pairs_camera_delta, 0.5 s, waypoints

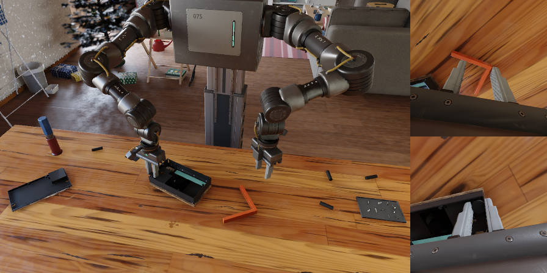R -210 145 1163, -2 82 57, -84 -32 44, 22. L 207 122 1035, 2 78 62, 46 54 -70, 44. Base. Camera 892, -2 -78 -62

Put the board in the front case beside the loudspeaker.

R: position x=-1 y=+7 z=+3 rotation rx=+3.2 ry=+1.3 rz=-1.8 grip=-22 | L: position x=+0 y=+0 z=+0 | base forward=+0 left=+0 turn_left=+0.0
